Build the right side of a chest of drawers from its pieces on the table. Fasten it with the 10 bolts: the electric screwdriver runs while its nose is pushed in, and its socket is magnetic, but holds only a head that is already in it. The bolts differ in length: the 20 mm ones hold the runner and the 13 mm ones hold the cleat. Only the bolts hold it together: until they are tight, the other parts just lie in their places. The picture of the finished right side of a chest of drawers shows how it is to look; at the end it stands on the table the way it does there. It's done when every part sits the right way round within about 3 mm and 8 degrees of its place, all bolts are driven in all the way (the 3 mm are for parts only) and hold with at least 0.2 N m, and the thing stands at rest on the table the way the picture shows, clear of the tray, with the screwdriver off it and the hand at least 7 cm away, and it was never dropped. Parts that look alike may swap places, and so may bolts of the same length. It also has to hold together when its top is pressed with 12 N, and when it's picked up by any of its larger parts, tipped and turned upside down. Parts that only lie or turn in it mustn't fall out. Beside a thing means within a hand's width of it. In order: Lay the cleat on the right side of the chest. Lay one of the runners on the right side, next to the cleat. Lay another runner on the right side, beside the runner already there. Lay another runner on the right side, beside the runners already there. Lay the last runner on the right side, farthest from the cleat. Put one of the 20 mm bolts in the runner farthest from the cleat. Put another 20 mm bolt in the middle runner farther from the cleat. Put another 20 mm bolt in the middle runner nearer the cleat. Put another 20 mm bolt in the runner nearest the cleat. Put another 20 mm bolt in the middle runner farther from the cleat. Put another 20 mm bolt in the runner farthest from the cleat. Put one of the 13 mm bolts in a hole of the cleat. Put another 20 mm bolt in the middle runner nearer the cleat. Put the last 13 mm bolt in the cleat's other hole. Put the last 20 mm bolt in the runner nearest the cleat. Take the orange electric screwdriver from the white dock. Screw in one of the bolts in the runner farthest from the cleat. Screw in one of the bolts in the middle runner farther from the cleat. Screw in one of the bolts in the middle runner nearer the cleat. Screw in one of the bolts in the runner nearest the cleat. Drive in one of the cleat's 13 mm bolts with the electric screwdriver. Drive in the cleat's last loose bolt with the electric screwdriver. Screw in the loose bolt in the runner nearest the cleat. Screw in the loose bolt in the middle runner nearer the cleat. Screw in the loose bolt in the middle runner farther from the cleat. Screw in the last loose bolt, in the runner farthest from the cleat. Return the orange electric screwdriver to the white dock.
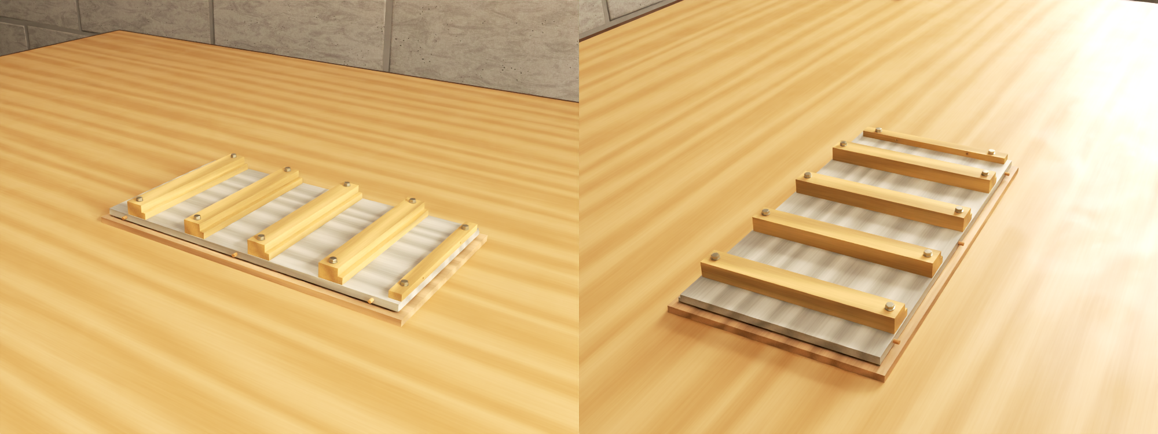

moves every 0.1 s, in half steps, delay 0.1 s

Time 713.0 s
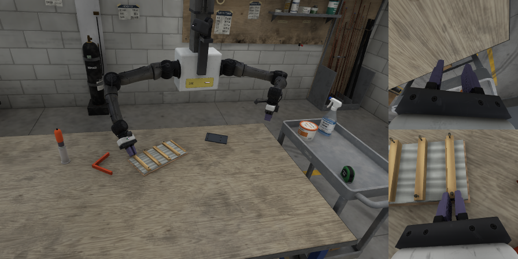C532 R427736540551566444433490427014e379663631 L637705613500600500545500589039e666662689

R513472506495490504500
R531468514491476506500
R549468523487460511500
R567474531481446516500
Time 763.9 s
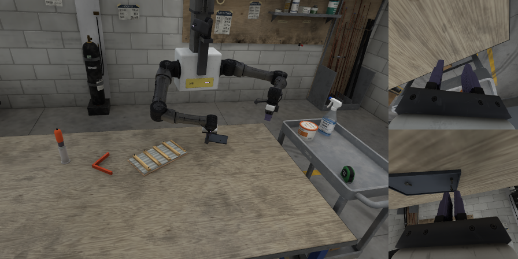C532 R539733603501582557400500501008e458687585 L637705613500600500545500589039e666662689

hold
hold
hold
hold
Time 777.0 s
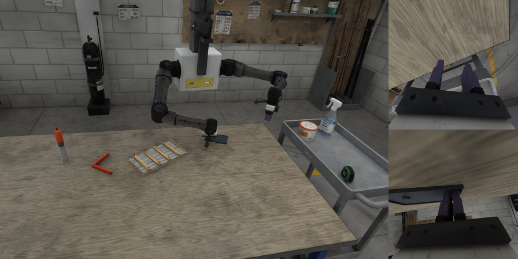C532 R539740603500582557400500500006e459690587 L637705613500600500545500589039e666662689

R494482499500504496500
R483474494499510490500
R463472487497518482500
R444478480495528474500e387490516
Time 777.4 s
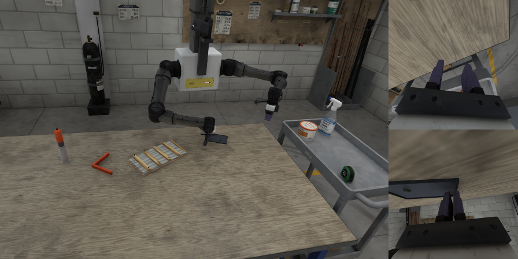C532 R536736602510582556401508507006e450689587 L637704613500600500545500589039e666662689

R429484471490534470500
R418490465483538471500
R412496463475538476500
R411496462466534482500
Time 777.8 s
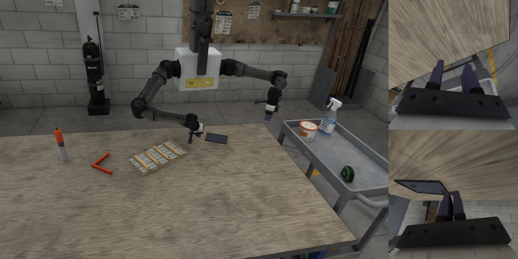C532 R519733595540583539409530530006e421686595 L637705613500600500545500589039e666661689

R407496460460528492500
R405496459454520503500
R405496459450510509500
R404496461447502515500
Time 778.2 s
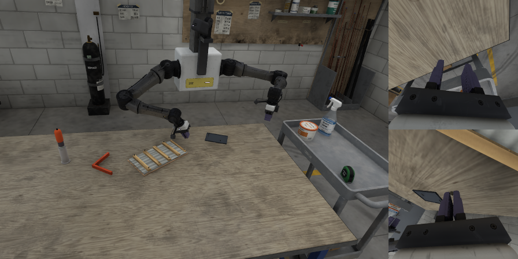C532 R499732586544590504414541531006e400679607 L637705613500600500545500589039e666661689

R402496462445490521500
R402496462444480527500
R404496461446468528500
R406494462450458528500
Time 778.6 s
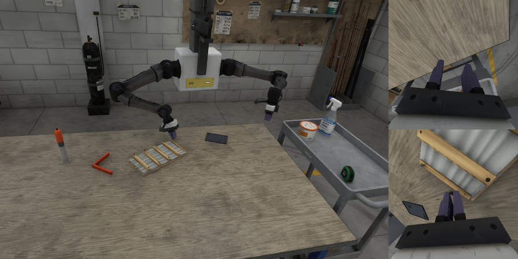C532 R478731578531591472406533502006e388671618 L637705613500600500545500589039e666661689

R407492465453448528500
R411492470457440525500
R419494472464436520500
R427498474469436516500
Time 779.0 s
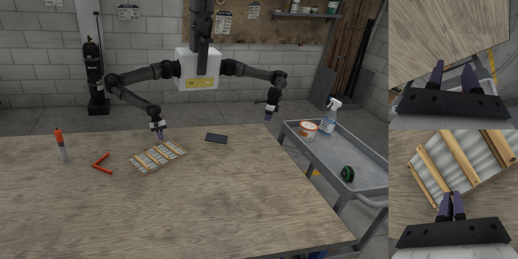C532 R459729571531585456411509455006e379662630 L637705613500600500545500589039e666661689

R440502475476444513500
R458510481482456510500
R476514486490470505500
R491514492
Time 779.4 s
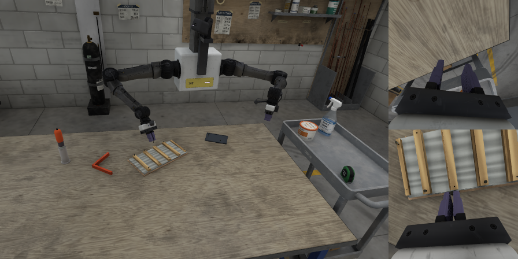C532 R450731567539581457430495428006e376659636 L637705613500600500545500589039e666661689

R499510497499496502500
R502506501500498500500
hold
hold
